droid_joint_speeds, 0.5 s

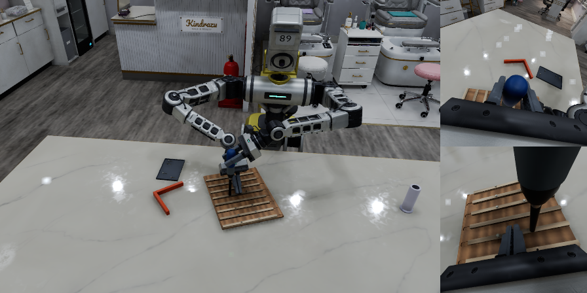R joints 94 51 -118 124 -155 47 -98, 479 -129 32, 68 30 -67, 40 -92 0, 2. L joints 100 11 -99 86 -83 25 5, 501 -175 197, 28 -81 -52, -94 -33 1, 34. Torso joints 289. Base. Camera 1492 -57 940, -82 -12 -57, -15 99 0

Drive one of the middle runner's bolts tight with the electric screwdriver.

[0.00, 0.00, 0.00, 0.00, 0.00, 0.00, 0.00, 0.94, 0.00, 0.00, 0.00, 0.00, 0.00, 0.00, 0.00, 1.00, 0.000, 0.000, 0.000, 0.000]
